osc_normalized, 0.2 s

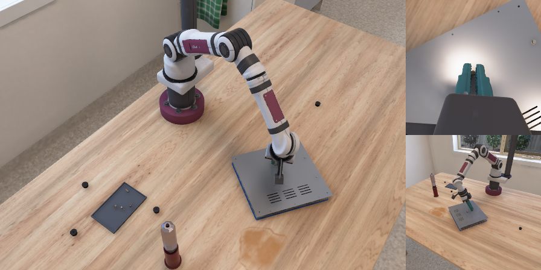R 425 -27 52, -16 38 -91, 92 40 0, 6. Camera 638 -694 986, -39 50 -77, 78 62 1

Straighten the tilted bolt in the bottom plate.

[0.000, 0.000, -0.011, 0.000, 0.000, 0.000, 1.00]
